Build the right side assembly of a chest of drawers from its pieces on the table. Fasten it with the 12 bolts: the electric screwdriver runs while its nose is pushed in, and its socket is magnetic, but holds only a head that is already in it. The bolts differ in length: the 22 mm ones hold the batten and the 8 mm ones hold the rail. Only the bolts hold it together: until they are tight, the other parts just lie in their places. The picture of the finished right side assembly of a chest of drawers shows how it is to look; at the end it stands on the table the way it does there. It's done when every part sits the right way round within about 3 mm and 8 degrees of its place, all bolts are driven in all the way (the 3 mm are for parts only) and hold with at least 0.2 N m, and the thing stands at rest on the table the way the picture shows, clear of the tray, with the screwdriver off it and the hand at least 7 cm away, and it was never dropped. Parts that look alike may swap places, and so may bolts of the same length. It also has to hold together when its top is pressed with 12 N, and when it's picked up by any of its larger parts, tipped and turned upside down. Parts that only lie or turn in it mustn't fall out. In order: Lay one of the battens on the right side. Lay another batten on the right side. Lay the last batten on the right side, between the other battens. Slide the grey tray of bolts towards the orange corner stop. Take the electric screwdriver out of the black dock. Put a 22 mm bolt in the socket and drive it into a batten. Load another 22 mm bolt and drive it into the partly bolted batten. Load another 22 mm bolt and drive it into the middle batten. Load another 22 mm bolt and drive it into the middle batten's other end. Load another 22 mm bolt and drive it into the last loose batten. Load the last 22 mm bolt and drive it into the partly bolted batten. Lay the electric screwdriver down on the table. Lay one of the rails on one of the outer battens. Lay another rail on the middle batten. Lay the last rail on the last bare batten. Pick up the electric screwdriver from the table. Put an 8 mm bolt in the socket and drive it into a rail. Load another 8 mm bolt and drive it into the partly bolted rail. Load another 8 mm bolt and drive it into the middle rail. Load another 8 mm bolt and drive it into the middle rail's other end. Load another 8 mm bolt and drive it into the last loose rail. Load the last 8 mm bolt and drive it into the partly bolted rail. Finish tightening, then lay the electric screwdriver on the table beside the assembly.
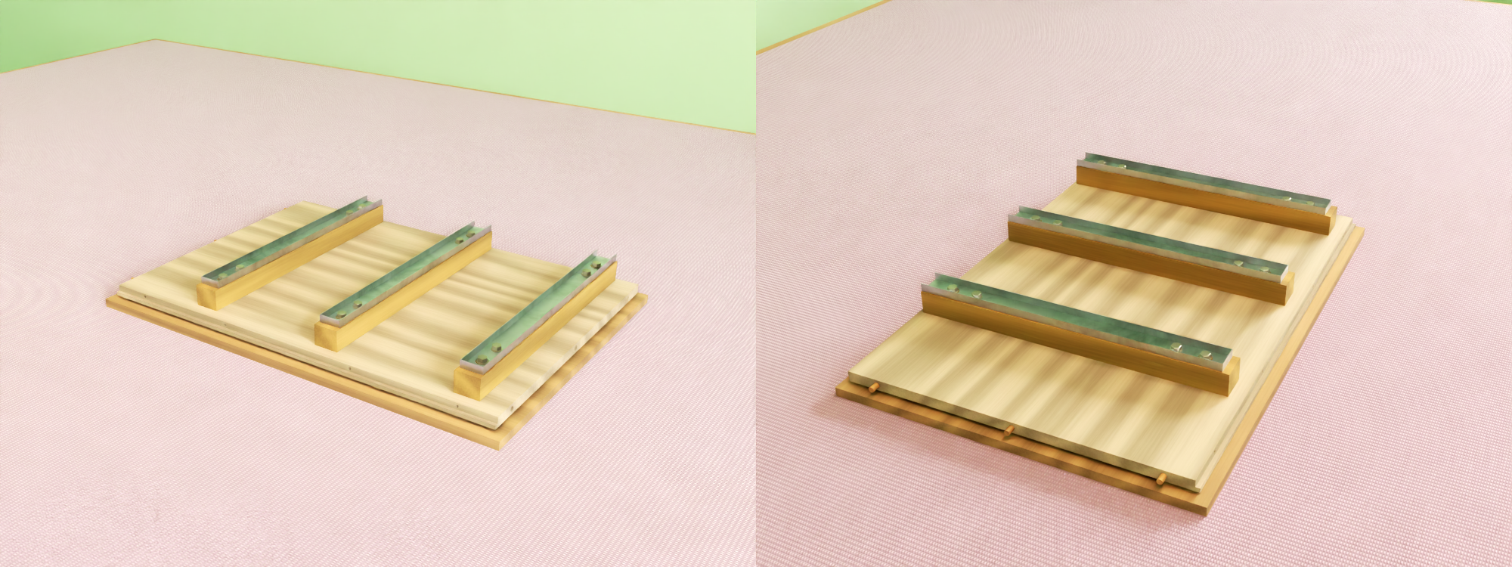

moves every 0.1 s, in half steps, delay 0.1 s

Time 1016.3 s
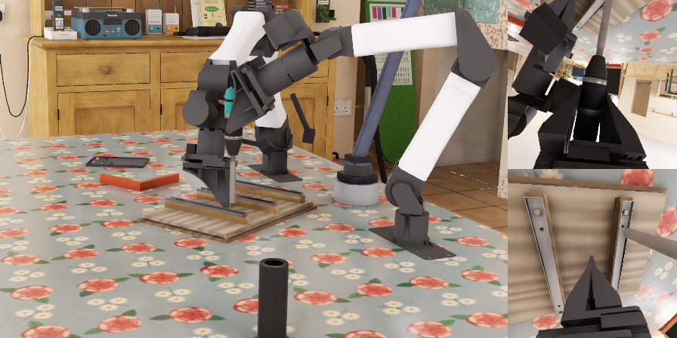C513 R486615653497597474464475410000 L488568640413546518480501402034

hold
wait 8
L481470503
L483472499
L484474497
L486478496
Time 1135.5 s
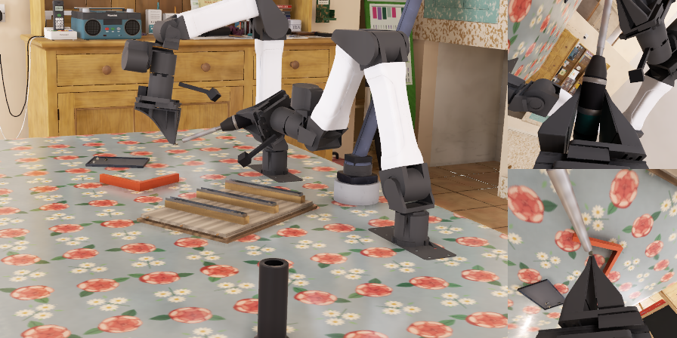C513 R454597723491598484491484402001 L496574725447483583470412463034

R519492502
R514490504
R512490503
R512490503
R512490503
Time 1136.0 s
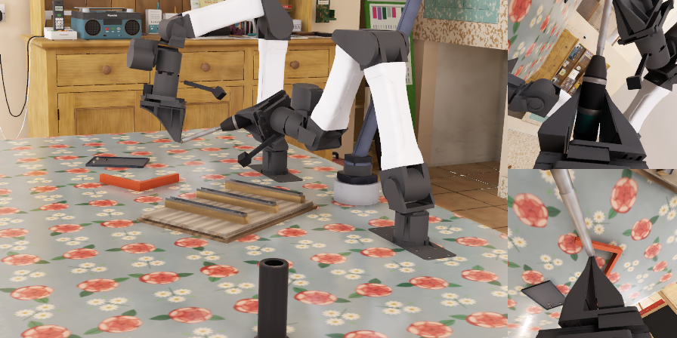C513 R456596723491598484491483402001 L496574725447483583470412463034

R512490503
R509492504
R509492504
hold
hold
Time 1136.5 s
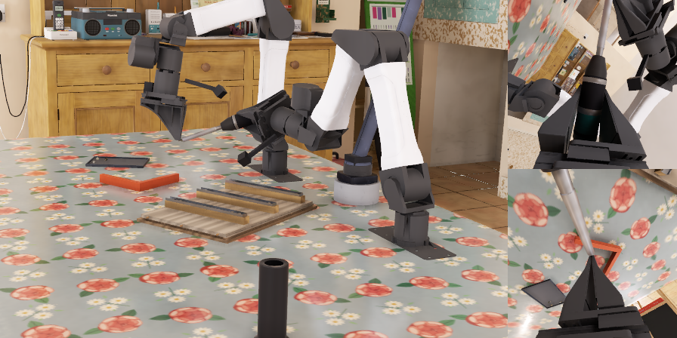C513 R456595724490598484491483402001 L496574725447483583470412463034

hold
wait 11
R515496500502498490500 L494472493509496508500
R533496499505494474500 L485482485507490505500
R546496498510490456500 L476490479504484502500
R549496501516486446500 L476490479
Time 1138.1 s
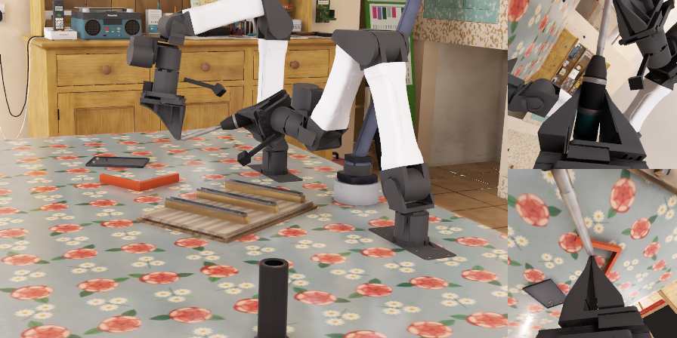C513 R456594723493599485491484402001 L496574724447483583471412463034

R549494501513486445500 L478490480
R548490505496494453500
R549486508476504464500
R548484505459512474500
R546484500450514479500
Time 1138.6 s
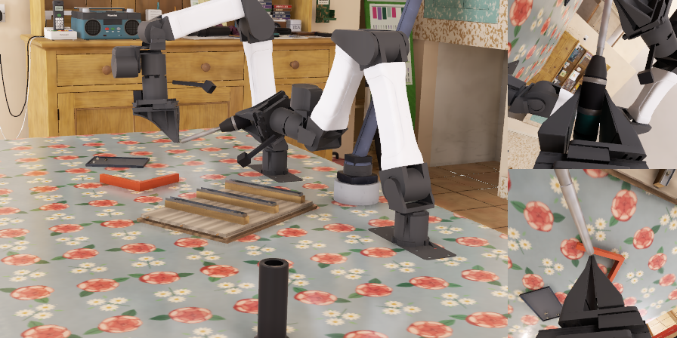C513 R457596723510598485490486402001 L495575724446484582470412463034

R539482495445514485500
R534482491443514487500
R531482487444512489500
R530482485450510490500
hold
